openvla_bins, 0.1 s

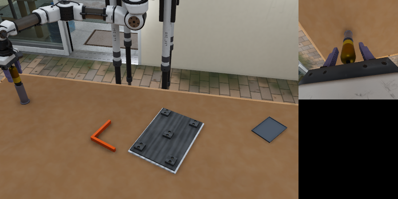R -646 -116 1285, 0 77 64, -22 63 -75, 64. Base. Camera 1671, 1 -77 -64

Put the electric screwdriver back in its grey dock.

128 119 120 128 128 128 149 128 128 128
